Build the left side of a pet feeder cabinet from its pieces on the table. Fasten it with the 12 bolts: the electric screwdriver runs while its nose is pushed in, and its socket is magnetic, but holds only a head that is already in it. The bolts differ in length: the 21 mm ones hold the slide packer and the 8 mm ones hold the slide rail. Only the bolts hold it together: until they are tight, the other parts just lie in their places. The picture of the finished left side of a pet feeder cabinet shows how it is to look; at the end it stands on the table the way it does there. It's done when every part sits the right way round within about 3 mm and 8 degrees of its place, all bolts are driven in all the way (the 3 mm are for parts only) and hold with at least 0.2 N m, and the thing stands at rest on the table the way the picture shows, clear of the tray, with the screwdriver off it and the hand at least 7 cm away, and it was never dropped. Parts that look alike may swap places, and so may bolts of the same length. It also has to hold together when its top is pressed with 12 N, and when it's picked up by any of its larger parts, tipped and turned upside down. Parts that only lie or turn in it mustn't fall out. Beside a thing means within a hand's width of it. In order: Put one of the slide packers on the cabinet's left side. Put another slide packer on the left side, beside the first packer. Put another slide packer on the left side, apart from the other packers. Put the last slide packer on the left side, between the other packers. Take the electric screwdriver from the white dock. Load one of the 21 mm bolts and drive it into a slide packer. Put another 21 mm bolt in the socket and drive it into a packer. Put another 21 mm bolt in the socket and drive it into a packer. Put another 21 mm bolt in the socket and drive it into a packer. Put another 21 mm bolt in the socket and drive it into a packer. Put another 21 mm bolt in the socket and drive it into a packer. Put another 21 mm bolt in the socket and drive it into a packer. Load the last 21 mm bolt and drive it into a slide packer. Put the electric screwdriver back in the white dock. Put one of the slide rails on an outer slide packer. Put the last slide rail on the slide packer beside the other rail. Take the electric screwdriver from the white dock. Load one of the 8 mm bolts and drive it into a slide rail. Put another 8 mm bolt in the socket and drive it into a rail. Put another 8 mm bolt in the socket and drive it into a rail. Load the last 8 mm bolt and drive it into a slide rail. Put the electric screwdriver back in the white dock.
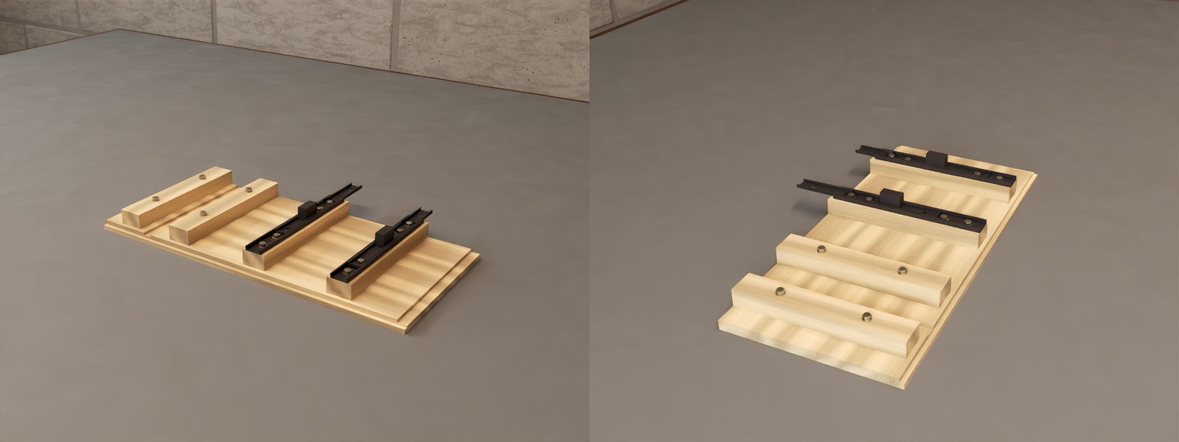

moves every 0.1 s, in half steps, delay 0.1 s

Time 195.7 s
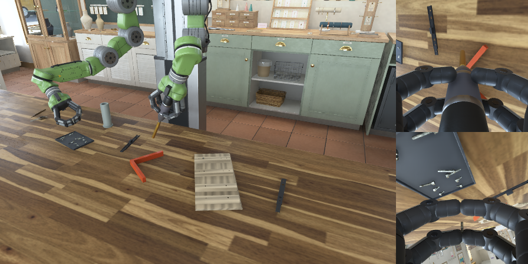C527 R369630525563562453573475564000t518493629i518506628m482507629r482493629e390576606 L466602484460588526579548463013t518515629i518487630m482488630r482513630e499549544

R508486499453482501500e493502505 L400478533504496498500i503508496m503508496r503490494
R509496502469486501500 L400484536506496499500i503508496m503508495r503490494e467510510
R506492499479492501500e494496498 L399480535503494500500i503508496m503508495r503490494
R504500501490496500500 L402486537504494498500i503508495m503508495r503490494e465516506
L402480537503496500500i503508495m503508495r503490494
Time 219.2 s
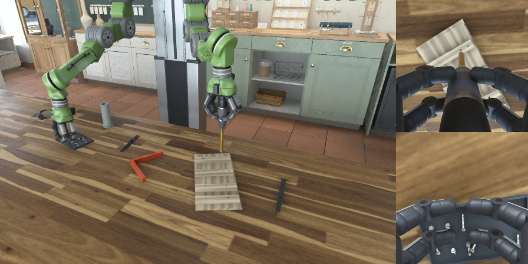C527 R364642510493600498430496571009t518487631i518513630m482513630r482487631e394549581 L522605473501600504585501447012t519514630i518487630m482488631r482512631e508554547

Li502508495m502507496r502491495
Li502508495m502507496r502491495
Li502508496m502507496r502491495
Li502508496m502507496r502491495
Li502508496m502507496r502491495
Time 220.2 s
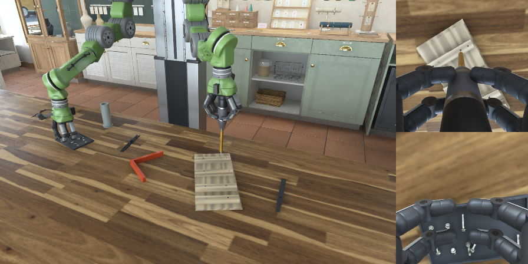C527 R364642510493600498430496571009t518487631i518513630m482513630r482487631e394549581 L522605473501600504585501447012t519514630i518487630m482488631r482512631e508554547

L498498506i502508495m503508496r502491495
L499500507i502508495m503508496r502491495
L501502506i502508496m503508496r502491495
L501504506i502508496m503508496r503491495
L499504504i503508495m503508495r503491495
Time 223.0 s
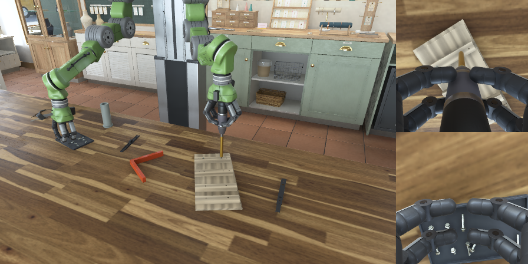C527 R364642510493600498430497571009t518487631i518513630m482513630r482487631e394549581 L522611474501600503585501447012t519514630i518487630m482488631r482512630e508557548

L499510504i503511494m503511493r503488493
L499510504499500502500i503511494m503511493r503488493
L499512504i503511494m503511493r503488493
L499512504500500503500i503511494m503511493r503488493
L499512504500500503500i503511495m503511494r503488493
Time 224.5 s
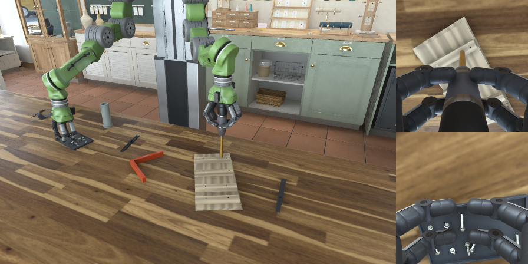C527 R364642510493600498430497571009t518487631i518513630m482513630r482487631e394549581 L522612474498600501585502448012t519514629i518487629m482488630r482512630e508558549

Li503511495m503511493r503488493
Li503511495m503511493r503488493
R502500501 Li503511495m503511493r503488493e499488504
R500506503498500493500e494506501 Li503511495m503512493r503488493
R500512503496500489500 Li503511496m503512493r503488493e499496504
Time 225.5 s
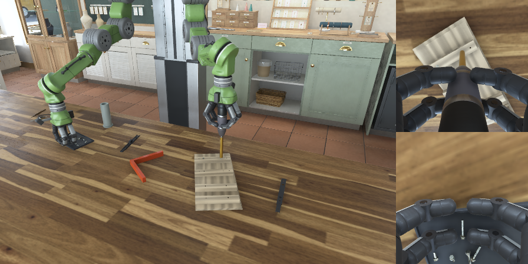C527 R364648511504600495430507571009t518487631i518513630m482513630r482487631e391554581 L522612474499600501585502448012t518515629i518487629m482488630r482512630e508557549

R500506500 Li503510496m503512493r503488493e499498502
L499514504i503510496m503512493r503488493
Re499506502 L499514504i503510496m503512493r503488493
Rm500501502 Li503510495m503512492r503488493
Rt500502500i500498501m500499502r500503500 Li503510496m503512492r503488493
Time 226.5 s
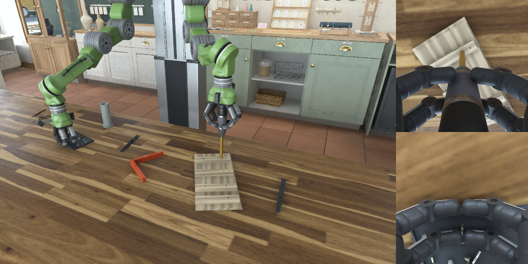C527 R364649510504600495430507571000t518492629i518507628m482508628r482493628e391556581 L522613474498600501585502448012t518515629i518487629m482488630r482512630e508556549

Rt500502502i500498503m500502502r500498502 L499514504i503510496m503512492r503488493
Rt500503502r500498502 Li503510496m503512492r503488493
Rt500504501 L499514504i503510496m503512492r503488493
Rt500501499i500498499m500499500r500502499 Li503510496m503512492r503488493
Rt500503497i500495496m500495498r500506497 L499514504i503510496m503512492r503488493
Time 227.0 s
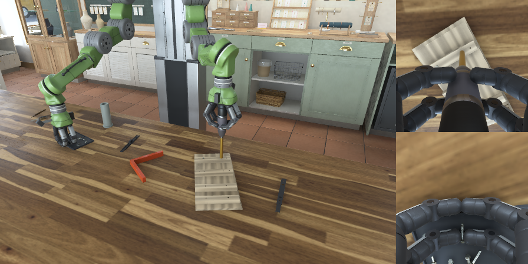C527 R364648510504600494430507571000t518493631i518507631m482509629r482491631e391556581 L522613474498600501585502448012t519514629i518487629m482488630r482512630e508556549

Rt500504497i500493496m500494498r500507497 Li503510496m503512492r503488493
L499514504i503510496m503512492r503488493
Ri500494497m500495498 Li503510496m503512492r503488493
L499514504i503510496m503512492r503488493
Li503510496m503512492r503488493
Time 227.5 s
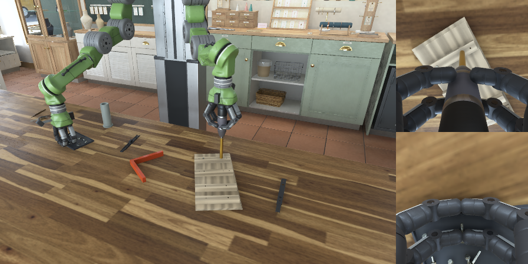C527 R364648510505600494430507571000t518494630i518505630m482507629r482493630e391556581 L522613474498600501585502448012t519514629i518487629m482488630r482512630e508557549

L499514504i503510496m503512492r503488493
Li503510496m503512492r503488493
Li503510496m503512492r503488493
Li503510496m503512492r503487493
Li503511496m503512493r503487493
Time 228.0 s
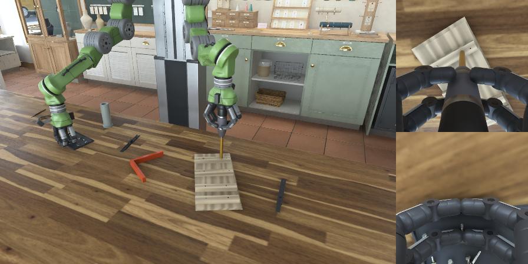C527 R364648510505600494430507571000t518494630i518505630m482507629r482493630e391556581 L522613474498600501585502448012t519514629i518487629m482488630r482513630e508557549

L499514504i503510496m503512493r503487493
Li503510495m503512492r503487492
Li503510495m503512492r503487492
Li503510496m503512493r503487493
Lt499496499i503509497m503511493r503489494
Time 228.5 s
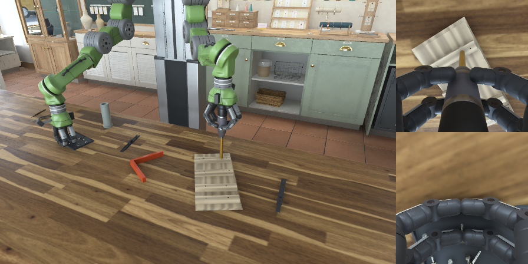C527 R364648510505600494430507571000t518494630i518505630m482507629r482493630e391556581 L522613474498600501585502448012t519514629i518486629m482488630r482513630e508557549

Lt500497500i503507498m502508495r502491495
L499516504t500498500i502505499m502506496r502493496
Lt500499500i502504499m501505497r502494497
L499514504t500499501i501503500m501504498r501495498
Lt500500501i501502500m501503498r501496498
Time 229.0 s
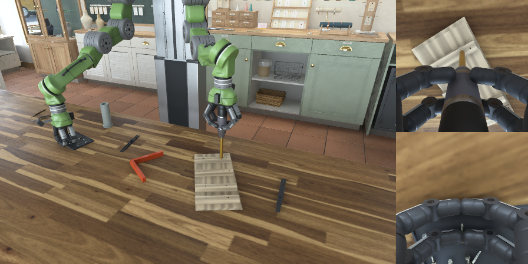C527 R364648510505600494430507571000t518494630i518505630m482507629r482493630e391556581 L522613474498600501585502448012t519514629i518486629m482488630r482513630e508557549

Li501502500m501502499r501496499
Lm501502499r501497499
Li501502501r501497499
Li501501501r501497500
Li501501501m501501500r501497500
Li501501501
Lt500498500i501505499m501505498r501494498
Lt500496499i501508498m501508496r501490496
L499514504t500494497i501511496m501511494r501488494
Li501511496m501511494r501488494
Li501511496m501511494r501488494
Li501511496m501511494r501488494
Li501511496m501511494r501488494
Li501511496m501511494r501488494
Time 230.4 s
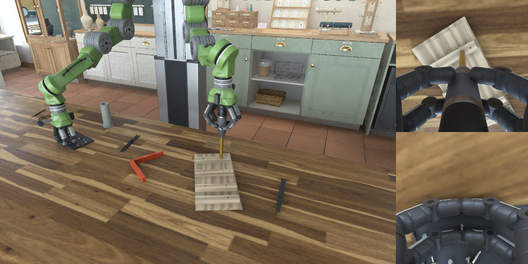C527 R364648510505600494430507571000t518494630i518505630m482507629r482493630e391556581 L522614474498600501585502448012t519514629i518486629m482488629r482513630e508557549

Li501511496m501511494r501488494
Li501511496m501511494r501488494e498498503
Li501511496m501511494r501488494
Li501511496m501511494r501488494
Li501511496m501511494r501487494
L499516504i501511496m501511494r501487494
Li501511496m501511494r501487494
R502500501 L501514506i501511496m501511494r501487494
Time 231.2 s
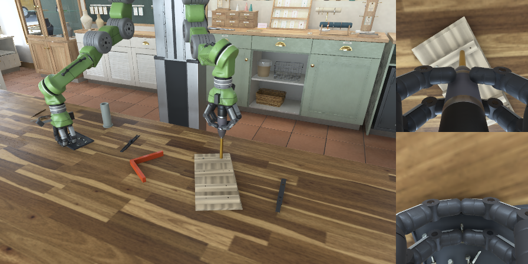C527 R364648510505600494430507571000t518494630i518505630m482507629r482493630e391555581 L522614474498600501585502448012t519514629i518486629m482488629r482513630e508556549

R502496501r500506497e502508504 L501508506i501511496m501511494r501487494
R502492501 L503504505502500504500i501511496m501511494r501487494
R502488501e505510507 L512500501504500511500i501511496m501511494r501487494
R500482500r500505497 L522500497506500518500i501511496m501511494r501487494
R500476500e503506505 L532504495506502525500i501511496m501511494r501487494
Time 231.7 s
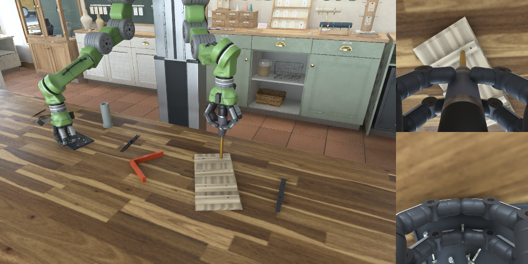C527 R364647511505600494430507571000t518494630i518505630m482507630r482494630e392557583 L523613474494600503585507448012t519514629i518487629m482489630r482513630e510554547

R502472501 L538508494506500528500i501511496m501511494r501487494
R502470501e505504507 L538510494508500529500i501511495m501511494r501487493
R500472500 L538512494509500530500i501511495m501510494r501487493e549472457
R500484500e500502500 L537514496506500531500i501511495m501511494r501487493
R500492500 L535514494505500529500i501511495m501511494r501487493
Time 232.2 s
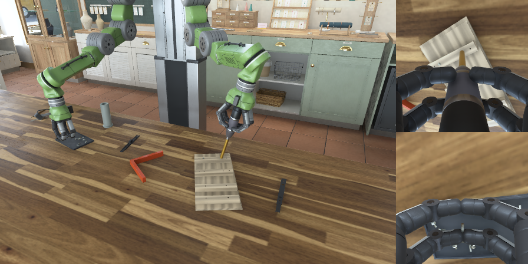C527 R364640510504600494430507571000t518494630i518505630m482507630r482494630e392557585 L531613472469595509580531449011t519514630i518487630m482489630r482513630e522548536

R500500503 L528516497507500526500i501511495m501510494r501487493
L522508497504500521500t499494496i501511495m501510494r501487493
L512502501501500511500i501511495m501510494r501487493
L506492502i501510495m501510494r501487493e508502493
L503482502500500500500i501510495m501510494r501487493
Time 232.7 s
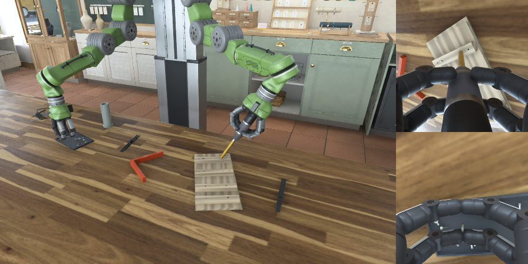C527 R364640510504600494430507571000t518494630i518505630m482507630r482494630e393558585 L537615470453587513573547450012t519514630i518487630m482489630r482513630e531545530

L506472502i501510495m501510494r501487493e502498497
L504466501i501510495m501510494r501487493
L502472504i501510495m501510494r501487493
L500482503i501510495m501510494r501487493
Li501510495m501510494r501487493
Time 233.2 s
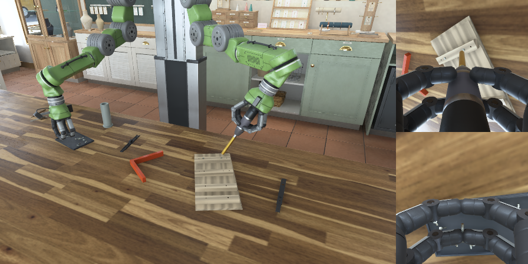C527 R364640510504600494430507571000t518494630i518505630m482507630r482494630e393558585 L537610470453587513573547450012t519514630i518487630m482489630r482513630e531544530

Li501510495m501510494r501487493
Li501510495m501510494r501487493
Li501510495m501510494r501487493
Li501510495m501510494r501487493
Li501510495m501510494r501487493
Li501510495m501510494r501487493
Li501510495m501510494r501487493
Li501510495m501510494r501487493
Li501510495m501510494r501487493
Li501510495m501510494r501487493
Lt500493495i501510495m501510494r501487493
Li501510495m501510494r501487493
Li501510494m501510494r501487492
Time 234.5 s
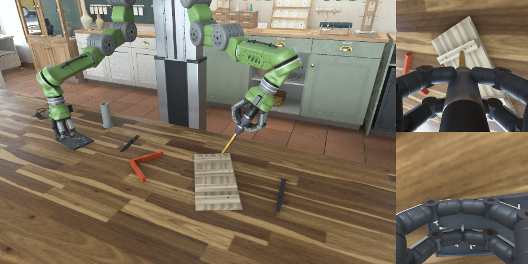C527 R364640510504600494430507571000t518494630i518505630m482507630r482494630e393558585 L538609470453587513573547450012t519514630i518487630m482489630r482513630e531544530

Li501511494m501510494r501487492
Li501511494m501510494r501487492
Li501511494m501510494r501487492
Li501511494m501510494r501487492
Li501511494m501510494r501487492
Li501511494m501510494r501487492
Li501511494m501510494r501487492
Li502511494m501510494r501487492
Li502511494m501510494r501487492
Li502511494m501510494r501487492
Li502511494m501510494r501487492
Li502511494m502510494r502487492
Li502511494m502510494r502487492
Li502511494m502510494r502487492
Li502511494m502510494r502487492
Li502511494m502510494r502487492
Li502511494m502510494r502487492
Li502511494m502510494r502487492
Li502511494m502510494r502487492
Li502511494m502510494r502487492
Li502511494m502510494r502487492
Li502511494m502510494r502487492
R500498503500498500500 L496496505i502511495m502510495r502487493
R500496503498492499500 L488494506i502511495m502510495r502487493
R502496501496484499500 L478494508i502511494m502510494r502487492e487510507
R504494501494472498500 L464492513501500498500i502511494m502510494r502487492
R509492502491460498500 L451490517504498498500i502511494m502510494r502487492e471514518
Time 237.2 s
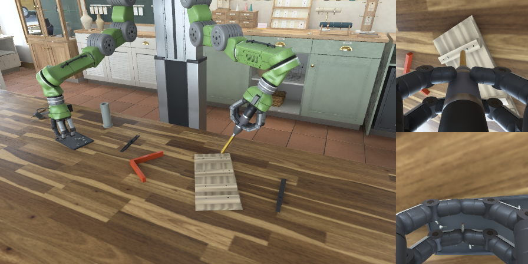C527 R365640510505600493424508565000t518494630i518505630m482507630r482494630e393559586 L535609471453587513573547450011t519514630i518487630m482489630r482513630e528545532

R510488500488448499500 L435486520504498498500i502511494m502510494r502487492
R513488503486436499500 L422486525504498498500i502511494m502510494r502487492
R514484501482426501500 L409484528506496499500i502511494m502510494r502487492
R516484505479422501500 L400484530506496499500i502511494m502510494r502487492
R517484508476420501500 L397482531506498499500i502511494m502510494r502487492
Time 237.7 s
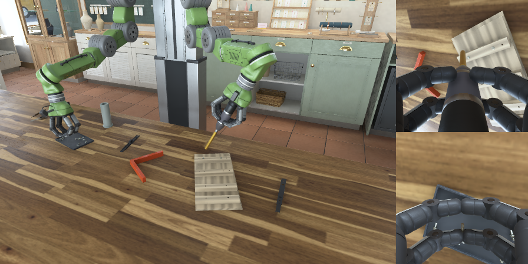C527 R369636510511598485402514515000t518494630i518505630m482507630r482494630e393561590 L516607476455588515576547454011t519514630i518487630m482489630r482513630e516547541

R519484512475418503500 L396482528507498498500i502511494m502510494r502487492
R519484512471420505500 L396482528507496498500i502511494m502510494r502487492e458508528
R517484514469420506500 L398484529506496499500i502511494m502510494r502487492e460520527
R516484518468422508500e504514524 L400484530506498499500i502511494m502510494r502487492e465520526
R515482520467422510500 L398480529506498499500i502511494m502510494r502487492e467516520
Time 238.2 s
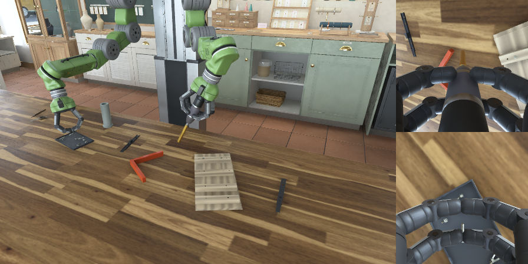C527 R374633513522594473417504444000t518494630i518505630m482507630r482494630e395567597 L490603483457588517578546459011t519514630i518487630m482489630r482513630e505550550

R512486520466424511500 L398482529506496499500i502511494m502510494r502487492e468516515
R510490523463424511500e504514524 L400486530508496499500i502511494m502510494r502487492
R508486522462426513500 L399482527507498498500i502511494m502510494r502487492e471510508
R506488525460426515500e503508522 L399482527506498499500i502511494m502509494r502487492
R506496528459428516500 L400488530506496499500i502511494m502510494r502487492
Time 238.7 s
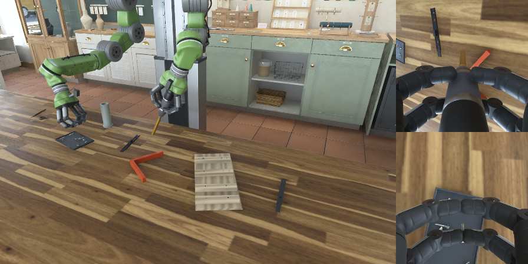C527 R376629517532587463464475410000t518494630i518505630m482507630r482494630e396570603 L466599489458589521580546463011t519514630i518487630m482489630r482513630e499551553

R503490522455430518500 L399480527506496499500i502511494m502509494r502487492
R503498525454432520500 L399484527507496498500i502511494m502509494r502487492e467508494
R500498523453432521500e499516514 L399482527504496498500i502511494m502509494r502487492
R497498523451432520500 L399482527504496498500i502511494m502509494r502487492
R495496519449434523500 L399480527504496498500i502511494m502509495r502487493
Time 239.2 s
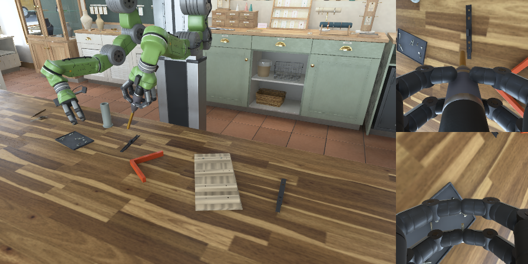C527 R377628523544577454526440424000t518494630i518505630m482507630r482494630e398575609 L440597497460589524583546468011t519514630i518487630m482489630r482513630e491554554

R494502518447438525500 L401486529507496498500i502511494m502509495r502487493
R493502515446440526500 L401484529506496499500i502511494m502509495r502487493
R491502511445440528500 L401484529504498498500i502511494m502509494r502487492
R491502508445442528500e485506496 L404482528504496498500i502511494m502509494r502487492
R491502505442444528500 L404482528504496498500i502511494m502509494r502487492
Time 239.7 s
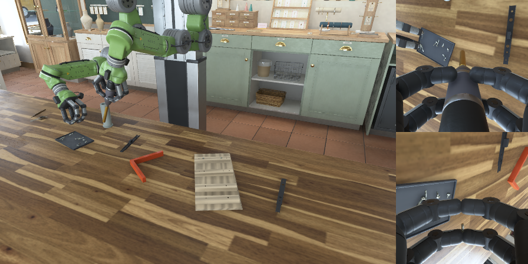C527 R375628527556565449569429484000t518494630i518505630m482507630r482494630e396579611 L414593504462588527585545472011t519514630i518487630m482489630r482513630e480550551

R492500504441446530500 L408486526504496498500i502511494m502509495r502487493
R493498499440450531500 L415486524503496500500i502511494m502509495r502487493
R491496498440452531500e483504492 L425486520503496500500i502511494m502509495r502487493
R494496498444458529500 L441488517503498500500i502511494m502509495r502488493
R495496496449464526500 L454490512i502511494m502509495r502488493
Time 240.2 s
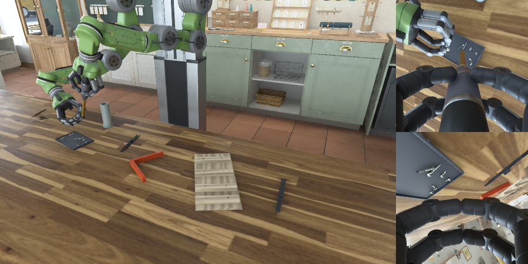C527 R372628526566552446574464556000t518494630i518505630m482507630r482494630e391581609 L389590511464588530587543477011t519514630i518487630m482489630r482513631e465545547

R498496496457472522500 L471492508500498500500i502511494m502509495r502488493
R498494496465478518500 L483492505i502511494m502509495r502487493
R501496498476484514500e492496494 L495494503i502511494m502509495r502487493
R501496498485490509500 Li502511494m502509495r502487493
R503498500492496504500 Li502511494m502509495r502488492
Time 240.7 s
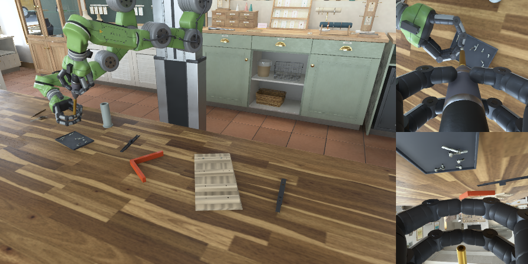C527 R371627524570546445563496577000t518494630i518505630m482507630r482494630e389581608 L383589512464588530587543478011t519514630i518487630m482489630r482512631e462543546

Li502511494m502509495r502488492
Li502511494m502509495r502487492
Li502511494m502509495r502488492
Li502511494m502509495r502488492
Li502511494m502509495r502488492
Li502511494m502509495r502488492
Li502511494m502509495r502488492
Li502511494m502509495r502487492
Li502511494m502509495r502487492
Li502511494m502509495r502488492
Li502511494m502509495r502488492
Li502511494m502509495r502487492
Li502511494m502509495r502487492
Li502511494m502509495r502487492
Li502511494m502509495r502487492
Li502511494m502509495r502487492
Li502511494m502509495r502487492
Li502510494m502509495r502488492
L504496501498506503500t499494496i502510494m502508495r502489493
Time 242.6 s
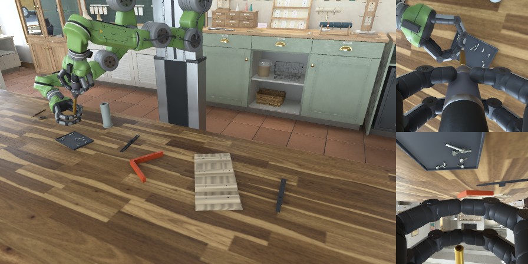C527 R371627524570545445563499578000t518494630i518505630m482507630r482494630e389581608 L383589512464588530587543478011t519514630i518487630m482489630r482512631e462543546

L504494501495514506500t499495497i502509495m502508496r502489493
L504494501491524508500i502509495m502507496r502490494
L503494502487532510500i502508495m502507496r502490494
L503494502488532509500i502508495m502507496r502490494
L503494502491524508500i502508495m502507496r502490494
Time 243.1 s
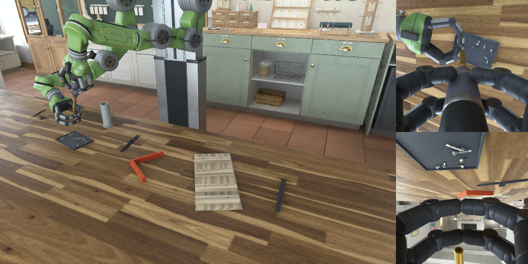C527 R371627524570545445563499578000t518494630i518505630m482507630r482494630e389581608 L383588513464588531577546457011t518514630i518487630m482489630r482512631e462544546

L504494501493514505500t500495497i502508495m502507496r502491494
L504496501i502508495m502507496r502491494
Li502508495m502507496r502491494
Li502508496m502506497r502490494
Li502508495m502506497r502490494
Li502508495m502506497r502490494
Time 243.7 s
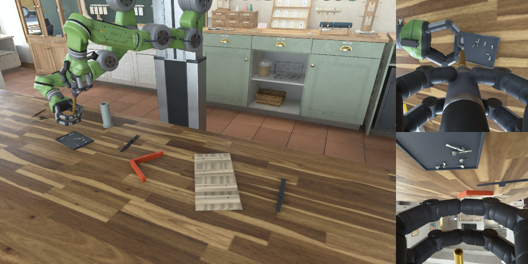C527 R371627524570545445563499578000t518494630i518505630m482507630r482494630e389581608 L383588513464588531574547451011t519514630i518487630m482489630r482512631e462545546

Li502508495m502506497r502490494
Li502508495m502506497r502490494
Li502508495m502506497r502490494
Li502508495m502506497r502490494
Li502508495m502506497r502490494
Li502508495m502506497r502490494
Li502508495m502506497r502490494
Li502508495m502506497r502490494
Li502508495m502506497r502490494
Li502508495m502506497r502490494
Li502508495m502506497r502490494
Li502508495m502506497r502490494
Li502508495m502506497r502490494
R503494500 Li502508495m502506497r502490494
R501490496 Li502508495m502506497r502490494
R502488494 Li502508495m502506497r502490494
R503486492 Li502508495m502506497r502490494
R505486494 Li502508495m502506497r502490494
R505488497 Li502508495m502506497r502490494
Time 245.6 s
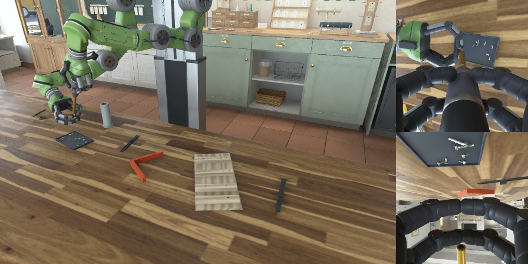C527 R371625523570545445563498578000t518494630i518505630m482507630r482494630e389581607 L383588513464588531574547451011t519514630i518487630m482489630r482512631e462545546

R506490499 Li502508495m502506497r502490494
R506492499 Li502508495m502506497r502490494
R506494499 Li502508495m502506497r502490494
R504496501 Li502508495m502506497r502490494
R503496502 Li502508495m502506497r502490494
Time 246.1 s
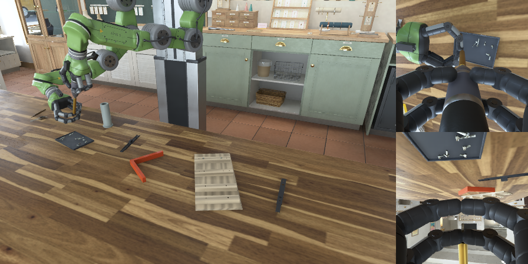C527 R371623522570545445563499578000t518494630i518505630m482507630r482494630e389581607 L383588513464588531574547451011t519514630i518487630m482489630r482512631e462545546

Li502508495m502506497r502490494
R502496501 Li502508495m502506497r502490494
Li502508495m502506497r502490494
R503496500 Li502508495m502506497r502490494
R501496498 Li502508495m502506497r502490494
Li502508495m502506497r502490494
